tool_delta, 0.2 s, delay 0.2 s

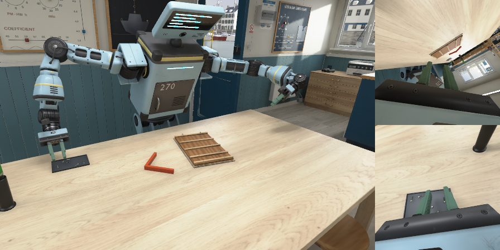R -532 507 866, 44 64 -63, -82 0 -57, 30. L 516 361 1300, -76 56 -32, -11 -60 -79, 28. Base. Camera 1321, 1 37 93, 100 -3 0

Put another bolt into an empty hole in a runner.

R477509506500503500500 L501500500 B500500500
